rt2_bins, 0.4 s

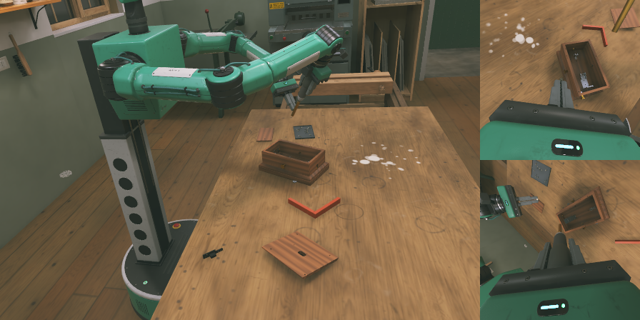R 661 -15 378, -35 41 -84, 59 -61 -54, 35. L 593 212 215, 43 -52 -74, -77 -64 0, 2. Base. Camera 738 -1306 801, -23 85 -48, 97 21 -10

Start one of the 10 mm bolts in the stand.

0 144 195 130 136 143 122 254 128 128 128 128 128 128 255 128 128 128
